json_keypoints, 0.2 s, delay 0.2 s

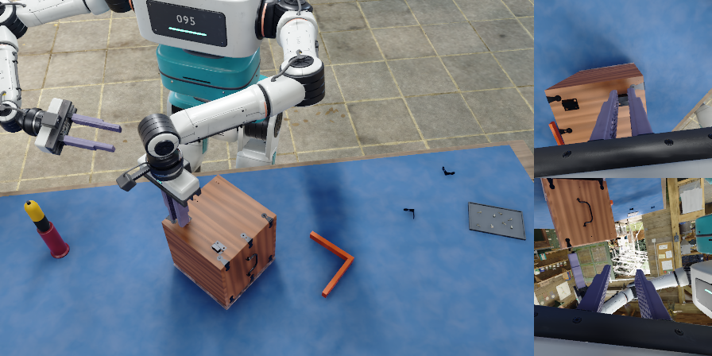R 411 -105 268, -12 99 -10, -94 -8 33, 42. L 556 130 235, -1 0 -100, -40 -92 0, 17. Base. Camera 1058 482 1091, -60 -18 -78, -29 96 1
{"right": {"points": [424.8, -224.0, 279.6, 439.8, -103.0, 257.6, 381.6, -107.9, 278.1]}, "left": {"points": [556.8, 129.7, 354.7, 548.8, 112.7, 234.7, 563.4, 146.6, 234.6]}, "base": [0.0, 0.0, 0.000]}

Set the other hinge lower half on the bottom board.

{"right": {"points": [425.0, -224.3, 279.7, 439.9, -103.2, 257.8, 381.8, -108.1, 278.2]}, "left": {"points": [556.1, 130.7, 345.1, 552.7, 120.8, 225.2, 560.6, 139.1, 225.1]}}
